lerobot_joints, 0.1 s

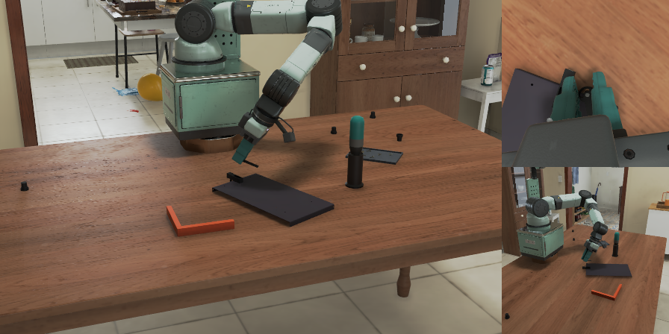R joints -65 84 -66 116 63 62 91, 330 -12 70, -30 -40 -87, -80 61 0, 17. Camera 1975 -529 685, -89 30 -35, 32 95 -1
{"j1.pos": -64.6, "j2.pos": 84.5, "j3.pos": -65.7, "j4.pos": 116.4, "j5.pos": 62.9, "j6.pos": 61.9, "j7.pos": 90.6, "grip.pos": 18}

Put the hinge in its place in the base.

{"j1.pos": -63.1, "j2.pos": 82.5, "j3.pos": -64.0, "j4.pos": 118.6, "j5.pos": 67.7, "j6.pos": 62.1, "j7.pos": 93.4, "grip.pos": 0}
